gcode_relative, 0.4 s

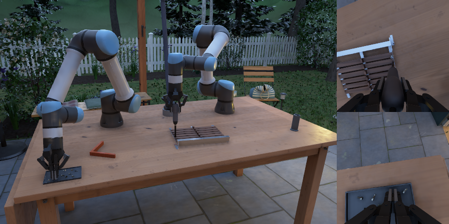R 630 -720 30, 34 -5 -94, -15 -99 0, 2. L 409 -108 183, 1 1 -100, -33 -94 -2, 34. Camera 1639 -570 612, -90 31 -32, 32 95 1

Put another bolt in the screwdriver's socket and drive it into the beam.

T1 G91 G1 X-0.6 Y-0.6 Z18.4 A0.0 B0.0 C0.0 S0.0
T2 G91 G1 X0.0 Y0.0 Z-0.5 A0.0 B0.0 C0.0 S24.4
